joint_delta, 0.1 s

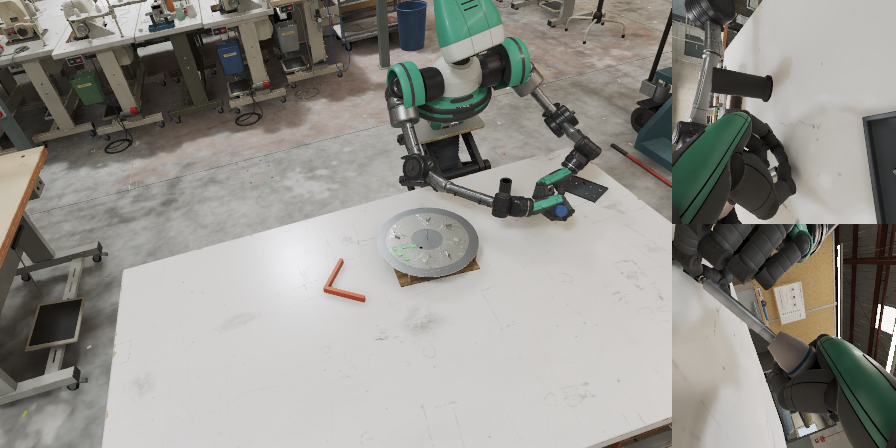R joints 59 7 -37 61 101 -41 -110, 692 91 48, 62 53 -58, -19 82 54, 0, tips 36 65 102, 20 36 70, 6 35 71, -9 30 67, -21 29 65. L joints 44 33 -26 97 80 -79 -98, 555 106 0, 47 -25 -85, 46 89 -1, 0, tips 18 -40 106, 19 -52 107, 7 -45 63, -10 -43 56, -22 -42 51. Torso joints 150. Base. Camera 1561 -770 1064, -75 12 -66, 26 96 -13

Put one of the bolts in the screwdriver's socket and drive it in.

R498502496506495503509500t498506496i501509486m501506481r499510483l499510483 L498500499499499501499500t501495498i501505497r500500500l501501500
